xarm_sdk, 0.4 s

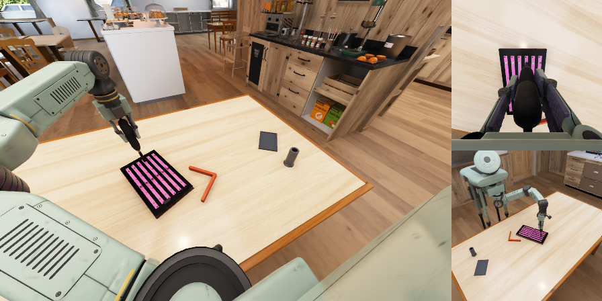R 801 99 179, 0 0 -100, 36 -93 0, 31. Base. Head -26 45. Camera 229 -36 551, 63 -31 -71, -44 -90 0
arm.set_servo_cartesian([800.6, 98.6, 179.4, 179.8, -0.1, 21.3])
arm.set_gripper_position(217)
base.move(0.0, 0.0, 0.0)
head.move(-26.1, 45.1)

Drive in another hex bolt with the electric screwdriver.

arm.set_servo_cartesian([797.5, 99.1, 180.6, 179.8, -0.1, 21.3])
arm.set_gripper_position(4)
